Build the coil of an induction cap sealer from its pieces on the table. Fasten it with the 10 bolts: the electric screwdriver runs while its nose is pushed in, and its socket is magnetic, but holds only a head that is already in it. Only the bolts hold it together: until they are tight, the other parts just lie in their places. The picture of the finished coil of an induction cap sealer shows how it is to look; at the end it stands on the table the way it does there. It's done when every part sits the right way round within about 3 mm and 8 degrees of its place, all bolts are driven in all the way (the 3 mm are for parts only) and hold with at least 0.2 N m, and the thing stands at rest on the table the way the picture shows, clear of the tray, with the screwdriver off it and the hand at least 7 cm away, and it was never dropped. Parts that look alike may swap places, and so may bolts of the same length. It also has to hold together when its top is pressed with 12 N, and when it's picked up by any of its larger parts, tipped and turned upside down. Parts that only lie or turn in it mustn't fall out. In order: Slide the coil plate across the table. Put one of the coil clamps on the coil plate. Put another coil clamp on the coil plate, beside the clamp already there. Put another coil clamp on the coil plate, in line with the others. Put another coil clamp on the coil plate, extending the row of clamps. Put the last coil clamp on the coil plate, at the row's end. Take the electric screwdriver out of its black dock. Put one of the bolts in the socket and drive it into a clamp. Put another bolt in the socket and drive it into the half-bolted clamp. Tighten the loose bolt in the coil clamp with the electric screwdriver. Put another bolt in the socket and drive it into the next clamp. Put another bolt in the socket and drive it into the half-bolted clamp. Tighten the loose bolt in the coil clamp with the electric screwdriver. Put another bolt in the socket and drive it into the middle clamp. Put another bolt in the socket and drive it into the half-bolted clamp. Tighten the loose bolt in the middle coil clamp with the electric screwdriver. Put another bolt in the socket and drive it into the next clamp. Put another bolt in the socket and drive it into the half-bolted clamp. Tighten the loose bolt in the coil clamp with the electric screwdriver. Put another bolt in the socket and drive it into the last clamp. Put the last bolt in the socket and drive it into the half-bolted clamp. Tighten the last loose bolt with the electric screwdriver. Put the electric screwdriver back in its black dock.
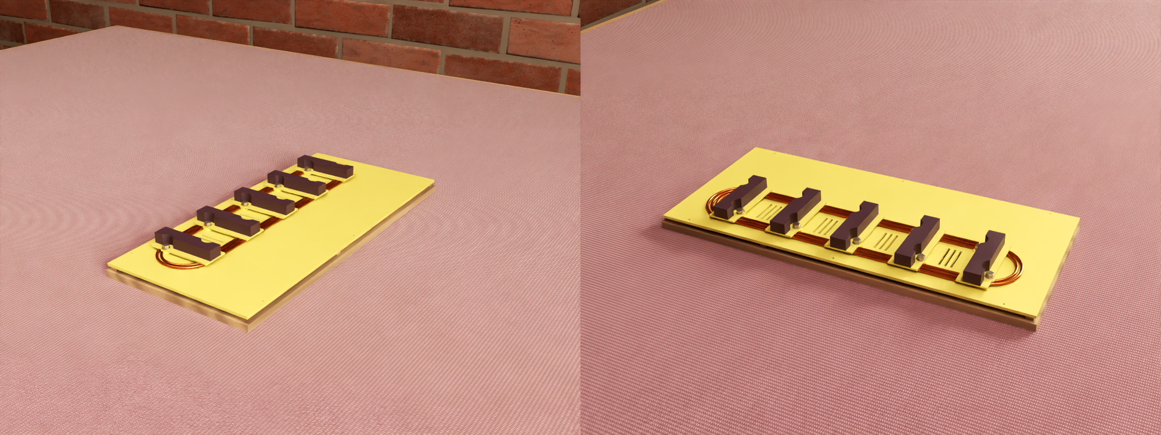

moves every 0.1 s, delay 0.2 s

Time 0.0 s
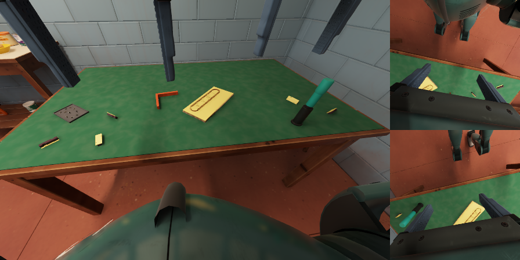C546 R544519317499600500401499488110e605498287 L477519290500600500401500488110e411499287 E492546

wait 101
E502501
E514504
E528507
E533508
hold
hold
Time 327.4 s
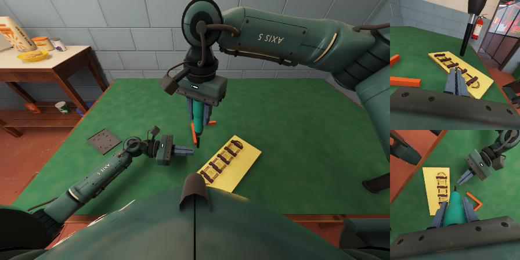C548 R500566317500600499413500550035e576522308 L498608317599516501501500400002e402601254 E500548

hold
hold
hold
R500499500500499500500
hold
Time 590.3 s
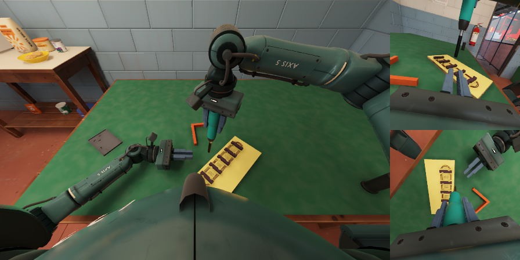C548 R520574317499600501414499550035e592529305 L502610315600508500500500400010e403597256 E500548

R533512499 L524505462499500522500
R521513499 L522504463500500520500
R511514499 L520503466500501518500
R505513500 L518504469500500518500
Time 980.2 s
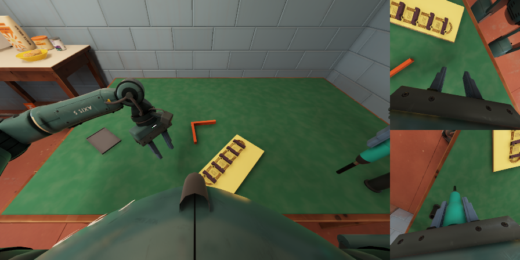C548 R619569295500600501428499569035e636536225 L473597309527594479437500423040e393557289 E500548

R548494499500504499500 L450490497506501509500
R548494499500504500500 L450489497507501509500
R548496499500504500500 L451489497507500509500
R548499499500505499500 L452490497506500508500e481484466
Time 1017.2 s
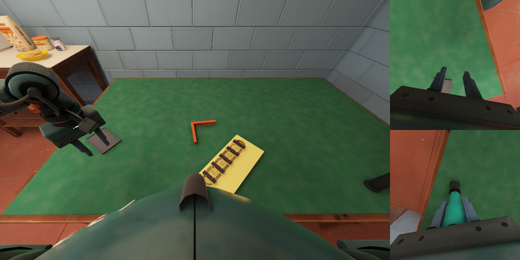C548 R667589293501600501440500580035e636536225 L425587306500600500436500423040e370543256 E500548

R500503500
R500503500
R500504500
R499504500
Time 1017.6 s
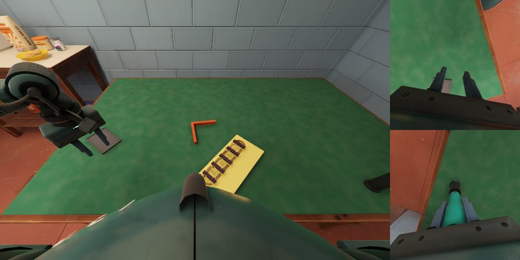C548 R667590293501600501440500580035e635536224 L425587306500600500436500423040e370543256 E500548

R499503500
R500502500
hold
hold
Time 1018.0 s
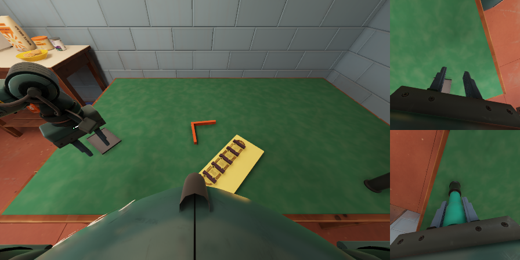C548 R666592293501600501440500580035e635536224 L425587306500600500436500423040e370543256 E500548

hold
hold
Re500487501
R500500500500500500535
hold
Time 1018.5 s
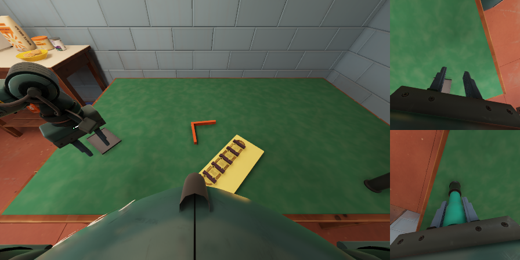C548 R667593293501600501440500580035e635536224 L425587306500600500436500423040e370543256 E500548

hold
hold
hold
hold
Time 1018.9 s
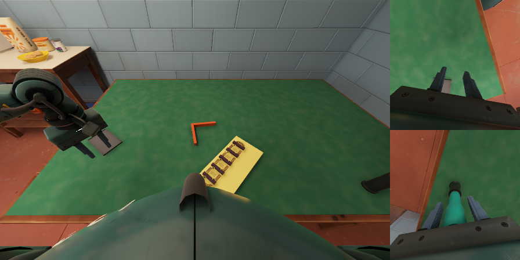C548 R665595293501600501440500580063e634534224 L423589305500600500437500423040e368543255 E500548

R500499500
R500494500
R500487499
R499479499
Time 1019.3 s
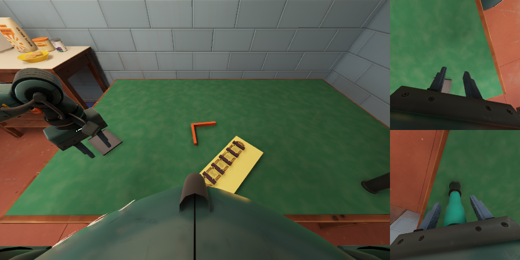C548 R665594293501600501440500580070e634534224 L423589305500600500437500423040e368543255 E500548

R500471500
R500467500
R500467500
R500471500
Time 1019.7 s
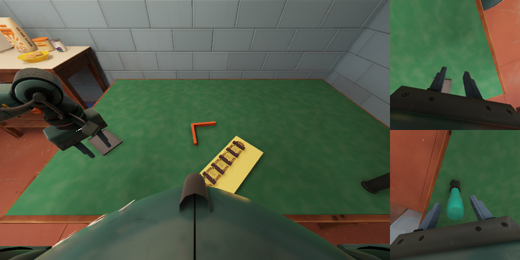C548 R665584293501600501440500580070e634534224 L423589305500600500437500423040e368543255 E500548

R500475500
R500482501
R500489501
R501494500
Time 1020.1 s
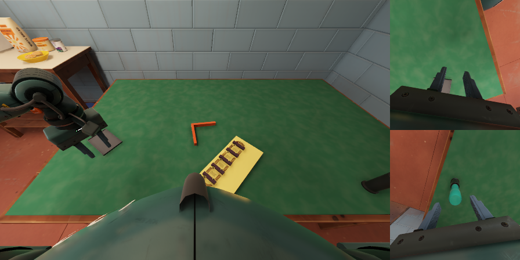C548 R665571293501600501440500580070e634534226 L423589305500600500437500423040e368543255 E500548

hold
hold
hold
hold
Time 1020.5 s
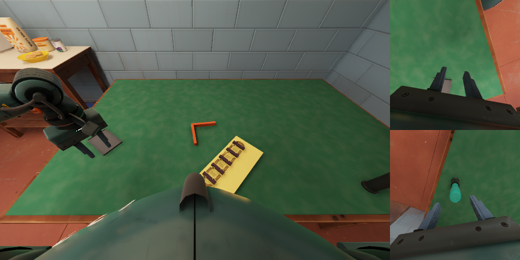C548 R665569293501600501440500580070e634534227 L423589305500600500437500423040e368543255 E500548

hold
hold
hold
hold
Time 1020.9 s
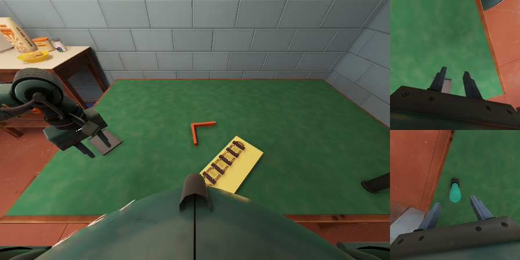C548 R665569293501600501440500580070e634534227 L423589305500600500437500423040e368543255 E500548

hold
hold
hold
hold
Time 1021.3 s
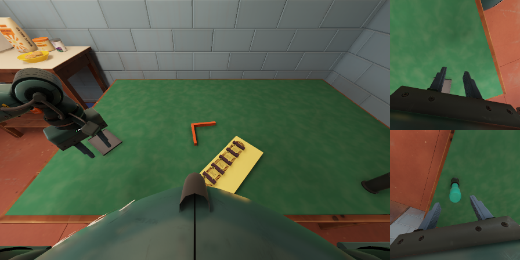C548 R665569293501600501440500580070e634534227 L423589305500600500437500423040e368543255 E500548

done
